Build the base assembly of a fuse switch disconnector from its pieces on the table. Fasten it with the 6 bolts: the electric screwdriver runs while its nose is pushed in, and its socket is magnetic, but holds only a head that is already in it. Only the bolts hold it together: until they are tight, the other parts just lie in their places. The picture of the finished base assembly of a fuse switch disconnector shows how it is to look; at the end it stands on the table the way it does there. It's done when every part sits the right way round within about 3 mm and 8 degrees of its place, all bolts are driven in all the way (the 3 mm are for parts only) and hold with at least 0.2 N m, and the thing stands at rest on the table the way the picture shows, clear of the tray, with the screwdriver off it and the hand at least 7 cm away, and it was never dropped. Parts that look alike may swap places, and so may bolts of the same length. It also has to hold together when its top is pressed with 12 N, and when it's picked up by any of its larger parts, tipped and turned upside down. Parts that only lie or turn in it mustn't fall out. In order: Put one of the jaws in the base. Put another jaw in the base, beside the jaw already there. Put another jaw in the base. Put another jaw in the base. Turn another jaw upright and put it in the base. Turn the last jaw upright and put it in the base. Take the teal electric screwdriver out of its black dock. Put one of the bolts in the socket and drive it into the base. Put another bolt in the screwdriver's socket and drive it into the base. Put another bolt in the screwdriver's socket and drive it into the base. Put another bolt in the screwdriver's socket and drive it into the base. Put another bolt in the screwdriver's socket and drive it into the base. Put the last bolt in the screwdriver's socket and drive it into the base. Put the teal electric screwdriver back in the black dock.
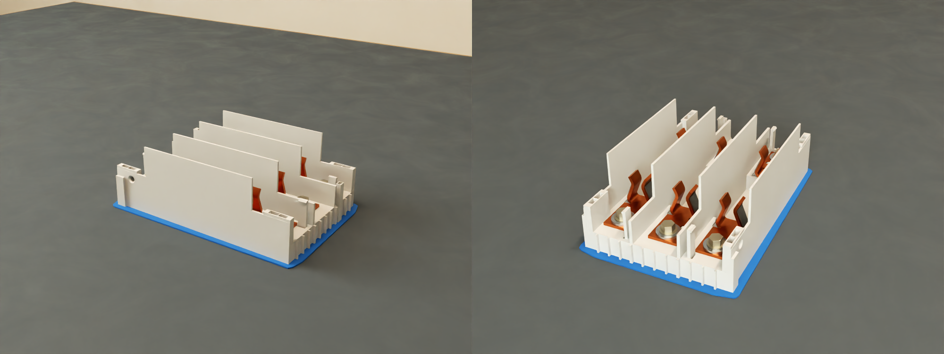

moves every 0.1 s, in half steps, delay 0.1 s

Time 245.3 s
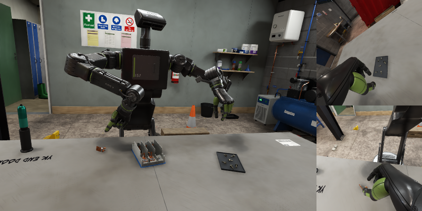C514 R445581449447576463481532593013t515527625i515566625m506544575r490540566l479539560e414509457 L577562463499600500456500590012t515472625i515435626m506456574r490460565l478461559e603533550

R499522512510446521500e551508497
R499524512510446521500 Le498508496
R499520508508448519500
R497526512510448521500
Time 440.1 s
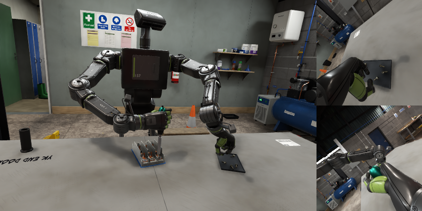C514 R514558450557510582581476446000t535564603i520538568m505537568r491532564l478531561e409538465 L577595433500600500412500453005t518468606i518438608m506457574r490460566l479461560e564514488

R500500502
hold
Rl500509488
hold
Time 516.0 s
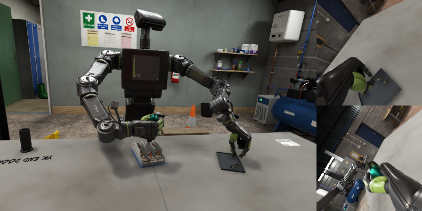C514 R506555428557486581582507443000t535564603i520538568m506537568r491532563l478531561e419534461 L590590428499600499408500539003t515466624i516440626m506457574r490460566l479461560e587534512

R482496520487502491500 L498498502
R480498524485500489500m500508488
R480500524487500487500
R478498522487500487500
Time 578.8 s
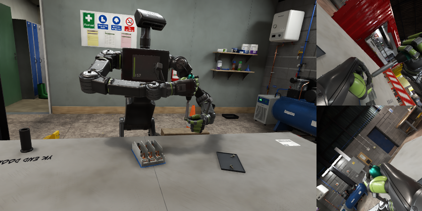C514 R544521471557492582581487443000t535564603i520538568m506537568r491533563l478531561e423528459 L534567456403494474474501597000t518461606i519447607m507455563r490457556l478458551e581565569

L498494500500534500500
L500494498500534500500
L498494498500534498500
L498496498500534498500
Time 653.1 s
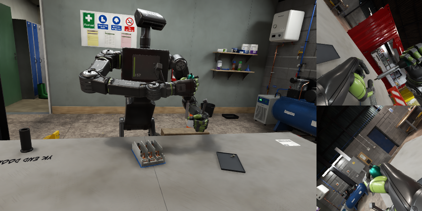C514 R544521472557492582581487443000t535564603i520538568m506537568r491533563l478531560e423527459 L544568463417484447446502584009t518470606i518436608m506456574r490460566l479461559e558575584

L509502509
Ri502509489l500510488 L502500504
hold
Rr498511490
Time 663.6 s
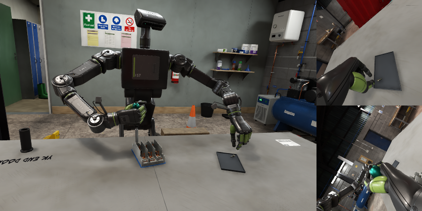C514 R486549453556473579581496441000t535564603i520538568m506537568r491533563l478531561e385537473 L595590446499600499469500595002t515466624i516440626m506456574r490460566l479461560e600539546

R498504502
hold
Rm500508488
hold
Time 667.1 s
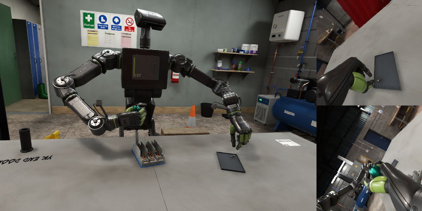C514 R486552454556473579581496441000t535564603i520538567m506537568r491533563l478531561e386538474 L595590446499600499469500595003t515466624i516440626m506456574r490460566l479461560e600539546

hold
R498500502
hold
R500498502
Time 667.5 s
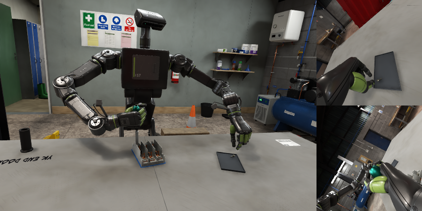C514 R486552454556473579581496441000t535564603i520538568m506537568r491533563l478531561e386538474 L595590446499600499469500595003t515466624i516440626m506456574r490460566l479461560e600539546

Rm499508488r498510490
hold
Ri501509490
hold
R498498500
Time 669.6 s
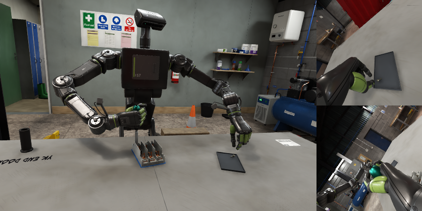C514 R486553456556480580581492442000t535564603i520538567m506537568r491533563l478531561e385538474 L595590446499600499469500595003t515466624i516440626m506456574r490460566l479461560e600539546

R501504528482498502500
R500502522484498501500
R501500516488500501500
hold
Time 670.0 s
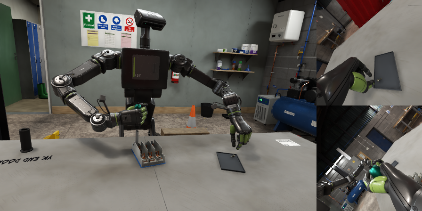C514 R487555462556490582581486443000t535564603i520538567m506537568r491533563l478531561e383537475 L595590446499600499469500595003t515466624i516440626m506456574r490460566l479461560e600539546

hold
R498498502m499508488
hold
hold
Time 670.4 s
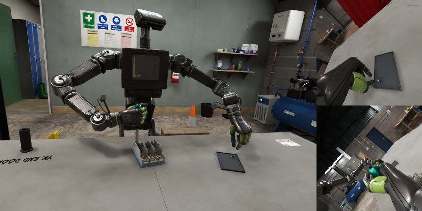C514 R487555462556491582581486443000t535564603i520538567m505537568r491533563l478531561e383537475 L594590446499600499469500595003t515466624i516440626m506456574r490460566l479461560e600539546

hold
hold
hold
Rm500508488
hold
hold
hold
Rm501508487
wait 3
Rm500508488
hold
hold
R498504502
R500512502
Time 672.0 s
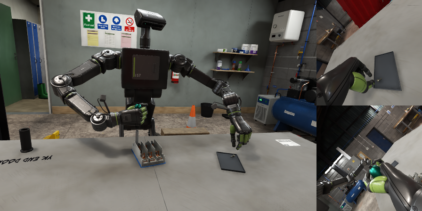C514 R487555462556491582581486443000t535564603i520538567m506537568r491533563l478531561e383537475 L595590446499600499469500595003t515466624i516440626m506456574r490460566l479461560e600539546

R500518504
R498518504
R498522502
R498520502
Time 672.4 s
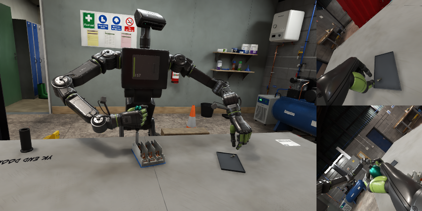C514 R487558463556492582581486443000t535564603i520538568m506537568r491533563l478531561e384538475 L595590446499600499469500595003t515466624i516440626m506456574r490460566l479461560e600539546

R496516500
R496514498
hold
R494512497m499508488
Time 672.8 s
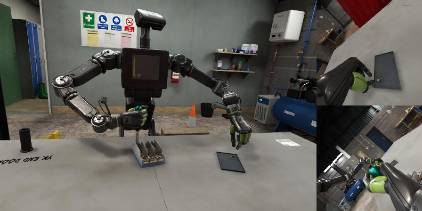C514 R488558463556493583581486444000t535564603i520538568m506537568r491533563l478531561e384538475 L595590446499600499469500595003t515466624i516440626m506456574r490460566l479461560e600540546

R494510497
hold
R496512498
hold
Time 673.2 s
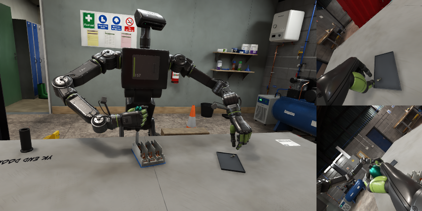C514 R487558463556493583581486444000t535564603i520538568m505537568r491533563l478531561e384538475 L595590446499600499469500595003t515466624i516440626m506456574r490460566l479461560e600540546

hold
hold
Rm500508488
hold
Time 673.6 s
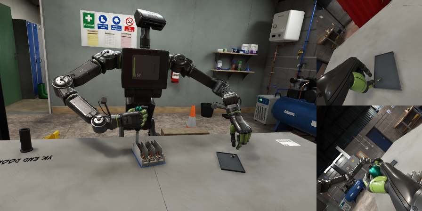C514 R487559463556493583581486444000t535564603i520538568m505537568r491533563l478531561e384538475 L595590446499600499469500595003t515466624i516440626m506456574r490460566l479461560e600540546

R496512500
hold
hold
hold
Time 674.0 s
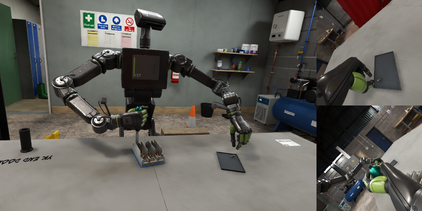C514 R487559463556493583581486444000t535564603i520538568m505537568r491533563l478531561e384539475 L595590446499600499469500595003t515466624i516440626m506456574r490460566l479461560e600540546

hold
R496512500
hold
hold
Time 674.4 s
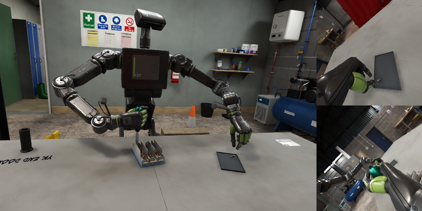C514 R487559463556493583581486444000t535564603i520538568m505537568r491533563l478531561e384539475 L595590446499600499469500595003t515466624i516440626m506456574r490460566l479461560e600540546

hold
R496512498
hold
hold
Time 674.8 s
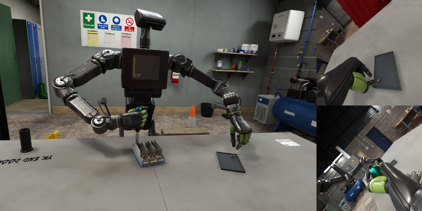C514 R487559463556493583581486444000t535564603i520538568m505537568r491533563l478531561e384539475 L595590446499600499469500595003t515466624i516440626m506456574r490460566l479461560e600540546

R496512500
hold
hold
Rr499511490l499510487
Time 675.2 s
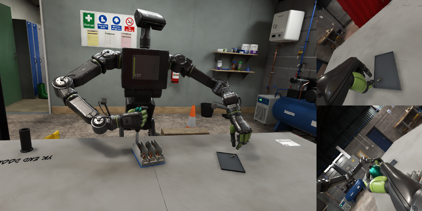C514 R487559463556493583582486444000t535564603i520538567m505537568r491533563l478531560e384539475 L594590446499600499469500595003t515466624i516440626m506456574r490460566l479461560e600540546

hold
hold
Re503526514
hold
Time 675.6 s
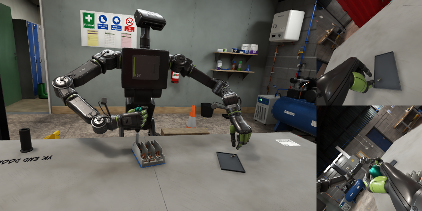C514 R487559463556493583581486444000t535564603i520538567m505537568r491533563l478531560e384539475 L595590446499600499469500595003t515466624i516440626m506456574r490460566l479461560e600540546

hold
hold
hold
hold
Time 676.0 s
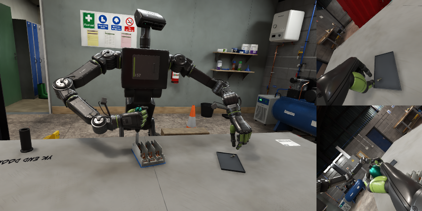C514 R487559463556493583581486444000t535564603i520538567m505537568r491533563l478531560e384541477 L595590446499600499469500595003t515466624i516440626m506456574r490460566l479461560e600540546

Rr498511491
hold
R494510497
R494506497
R496500498
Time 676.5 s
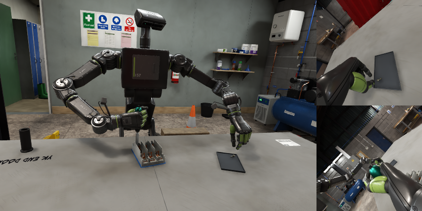C514 R487559463556493583581486444000t535564603i520538567m505537568r491533563l478531560e384541477 L595590446499600499469500595003t515466624i516440626m506456574r490460566l479461560e600540546

R496494500
R496488500l500510488
R496484500
R498480500l500509488
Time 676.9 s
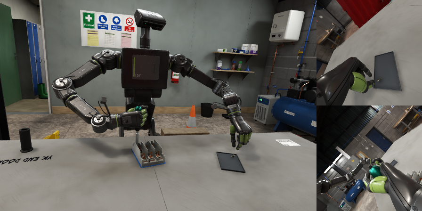C514 R487558463556492582581486443000t535564603i520538567m505537568r490533563l478531561e383541477 L595590446499600499469500595003t515466624i516440626m506456574r490460566l479461560e600540546

R498482502
R498490504
hold
hold
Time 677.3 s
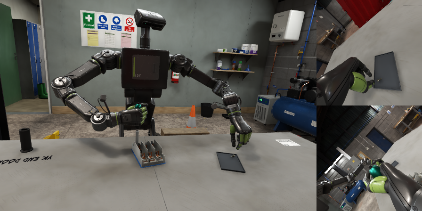C514 R487555463556491582581486443000t535564603i520538568m505537568r490533563l478531561e383539476 L595590446499600499469500595003t515466624i516440626m506456574r490460566l479461560e600539546

hold
hold
hold
hold
Rm501508489
hold
hold
Rr499511490
hold
Rm500508488
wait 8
Rm499508488
hold
hold
hold
hold
hold
Rm500508488
hold
Rr499511491
hold
hold
Rm501508487l501509487
hold
hold
hold
hold
hold
Rl500509488
hold
Rm500508488
Ri501508489
Rm499508488
hold
hold
hold
hold
Rl499509488
hold
hold
Rm500508488r498510490
Rl500509488
Ri500509490
hold
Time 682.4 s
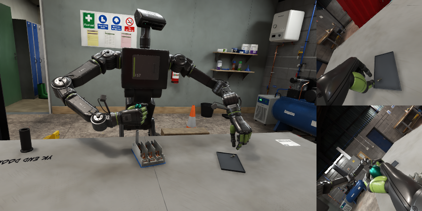C514 R487555463556491582581486443000t535564603i520538567m505537568r491533563l478531561e383540476 L595590446499600499469500595003t515466624i516440626m506456574r490460566l479461560e600539546

hold
hold
hold
Ri501509490
Rr499511491
Rm501508488
hold
hold
Rm500508488
Rl501509487
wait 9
Rl500509488
Ri501509490
L496504500
Rm499508488 L492514497500498500500
L486526497
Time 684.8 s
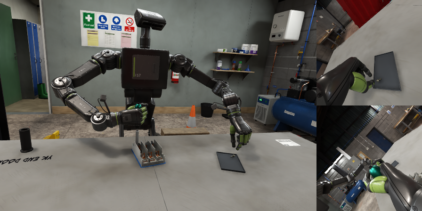C514 R487555463556491582581486443000t535564603i520538568m506537568r491533563l478531561e383540476 L594591446499600499469500595003t515466624i516440626m506456574r490460566l479461560e600540546

L486532497502496498500
L488530499
L492522499
L496514500
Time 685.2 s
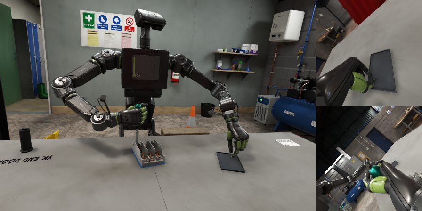C514 R487555463556491582581486443000t535564603i520538568m505537568r491533563l478531561e383540476 L592598445500600501467499594003t515466624i516440626m506456575r490460566l479461560e597543544

L498506500
Rm500508488
hold
L500498502
Rr499511490l499509488
hold
L498498502
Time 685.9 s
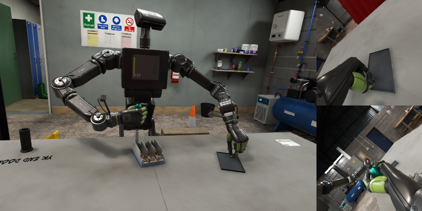C514 R487555463556491582581486443000t535564603i520538568m505537568r491533563l478531561e383540477 L592600445499600501467499594003t515466624i516440626m506456574r490460566l479461560e597545544

L498502502
L498506502
Rm501508489 L500506502
Rl500509488 L500504502
L498498502
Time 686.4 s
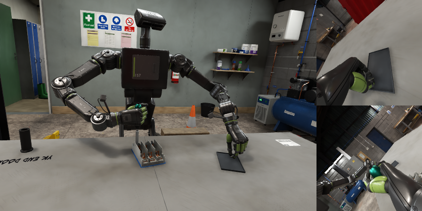C514 R487555463556491582581486443000t535564603i520538568m506537568r491533563l478531561e383539477 L592601445500600500467500594002t515466624i516441625m506456574r490460566l479461560e596545544

hold
hold
Rm500508488
Ri502508489
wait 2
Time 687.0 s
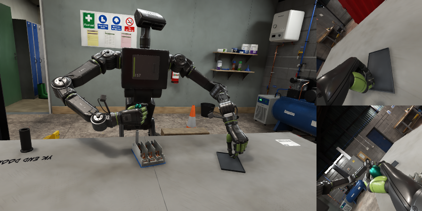C514 R487555463556491582581486443000t535564603i520538567m506537568r491533563l478531561e383540476 L592601445500600500467499594002t515466624i516441625m506456574r490460566l479461560e596545544

Lt500499500i500501500
Ri501509490r499511491l501509487 L498496502t500495499i500504499m500500498r500500498l500500498
L498494502498500502500i501505499m500500497r500500497
Ri500509490 L498494498498506502500m500500497r500500497l500500497
L497496494500516500500m500500497r500500497
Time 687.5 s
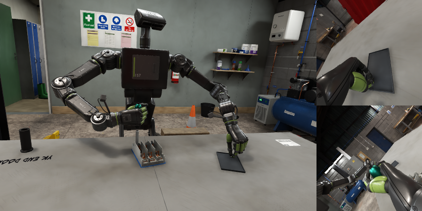C514 R487555463556491582581486443000t535564603i521538567m506537568r491533563l478531560e383540476 L591600445499600500468500595000t515462624i516445625m506456572r490460564l479460558e596545544

Rm499508488 L495496489500526500500t500499500m500500497r500499498l500500498
L495498488500532500500t500499500i500501500r500499498
L495496486500536500500m500500498l500499499
L495496484500536500500t500503501i499497501m500500502r500500502l500500502
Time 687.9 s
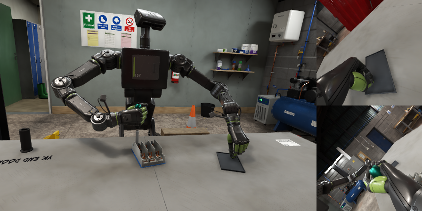C514 R487555463556491582581486443000t535564603i520538567m505537568r491533563l478531560e383540476 L590600442499600501491499600000t515460623i517446625m506456569r490459561l478460556e597543541

Rm500508488 L495496484498536500500l500500502
Rl500509488 L495496486498536500500
L495498486500536500500m500500502r500500502l500500502
L495498486500536500500m500500502r500500502
